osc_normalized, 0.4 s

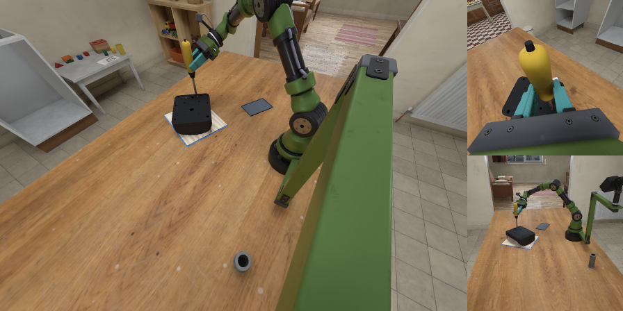R 508 -76 232, 45 72 -53, 85 -53 0, 33. Camera 16 436 537, 29 -51 -81, -87 -49 0

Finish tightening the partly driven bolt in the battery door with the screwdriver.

[-0.017, -0.017, -0.048, -0.010, 0.013, -0.001, 0.99]
